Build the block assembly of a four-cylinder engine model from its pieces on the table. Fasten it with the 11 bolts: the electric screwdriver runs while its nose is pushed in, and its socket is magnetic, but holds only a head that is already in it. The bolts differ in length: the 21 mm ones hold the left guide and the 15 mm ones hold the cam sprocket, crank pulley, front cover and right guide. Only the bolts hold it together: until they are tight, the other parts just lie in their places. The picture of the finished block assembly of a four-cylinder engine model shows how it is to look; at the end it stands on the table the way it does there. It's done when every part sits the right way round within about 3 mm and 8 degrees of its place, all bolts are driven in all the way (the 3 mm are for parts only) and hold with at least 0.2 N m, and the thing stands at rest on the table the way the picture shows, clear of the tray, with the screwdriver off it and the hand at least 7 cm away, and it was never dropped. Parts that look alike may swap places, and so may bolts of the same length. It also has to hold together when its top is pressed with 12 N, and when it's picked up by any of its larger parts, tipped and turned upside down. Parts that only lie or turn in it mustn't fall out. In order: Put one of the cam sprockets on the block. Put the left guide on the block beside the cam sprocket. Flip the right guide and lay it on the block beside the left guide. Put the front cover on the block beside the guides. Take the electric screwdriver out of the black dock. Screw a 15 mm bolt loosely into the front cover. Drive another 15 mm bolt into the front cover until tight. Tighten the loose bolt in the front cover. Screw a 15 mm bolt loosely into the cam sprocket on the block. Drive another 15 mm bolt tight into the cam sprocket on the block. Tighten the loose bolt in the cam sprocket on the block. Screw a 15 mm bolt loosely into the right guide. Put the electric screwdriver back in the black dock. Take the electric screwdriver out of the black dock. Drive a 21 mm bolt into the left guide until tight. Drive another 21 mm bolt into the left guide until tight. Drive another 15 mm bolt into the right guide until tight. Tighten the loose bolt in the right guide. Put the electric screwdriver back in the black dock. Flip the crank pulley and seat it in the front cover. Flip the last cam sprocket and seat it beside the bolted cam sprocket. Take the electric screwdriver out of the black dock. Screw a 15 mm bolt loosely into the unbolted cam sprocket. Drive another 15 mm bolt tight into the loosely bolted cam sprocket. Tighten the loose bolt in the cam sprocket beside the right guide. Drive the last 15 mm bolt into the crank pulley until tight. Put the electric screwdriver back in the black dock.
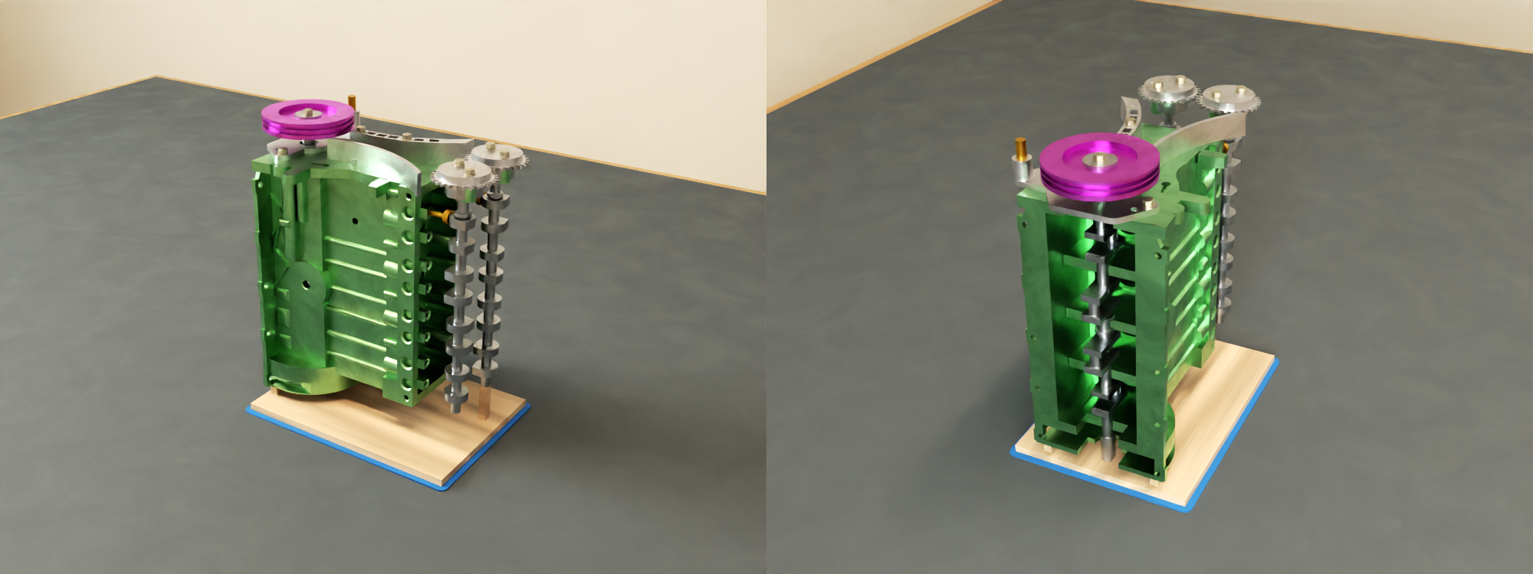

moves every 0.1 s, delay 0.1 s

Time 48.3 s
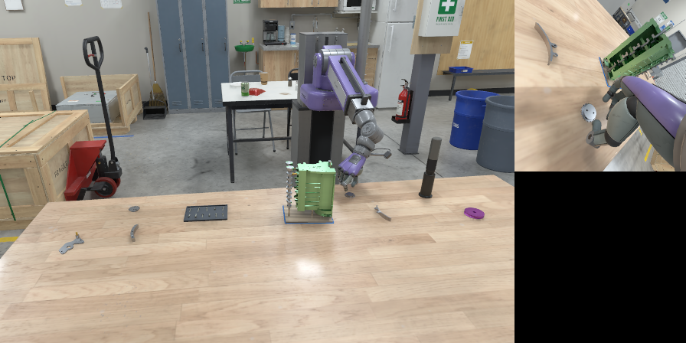C525 R584662554487599506432495427021t516520605i517576605m506537587r492532578l482533570e603604597

R500514500
R500511501
hold
hold
R499500500
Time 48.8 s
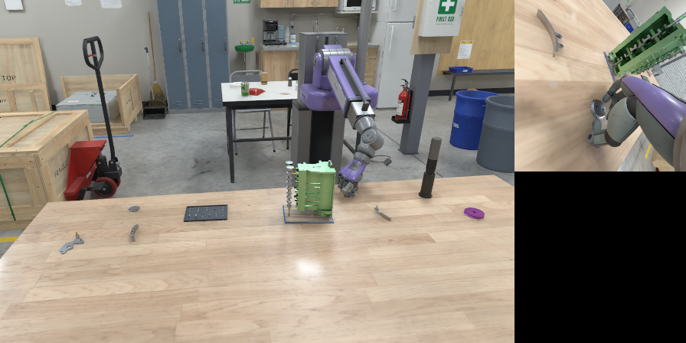C525 R584667554487599506432495427021t516520605i517576605m506537587r492532578l482533570e604608596

hold
hold
Rt501499500
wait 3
R500501500t501503499i501496500
Rt501504499i501495500
R500502500t501504499
Rt501505499i500495500
Ri500495500
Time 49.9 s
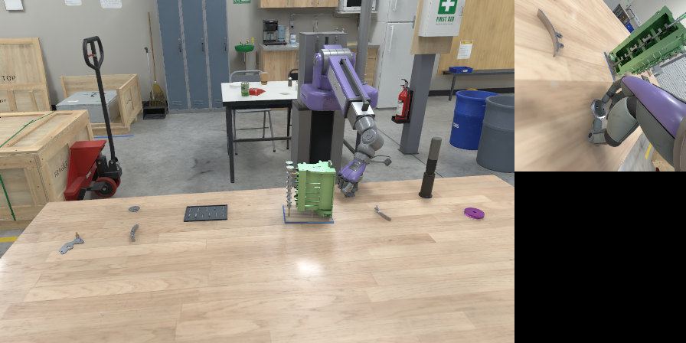C525 R584667554487599506432495427016t517523604i517571605m506537587r492532578l482533570e604608596

Rt501504500i500495500
Rt500501500i500498499r500500499
Rt500503499i500496498m500499497r500499497l501499498
Rm500498496r500499496l501499496
Rt501504499i501496499m500498496r500499496
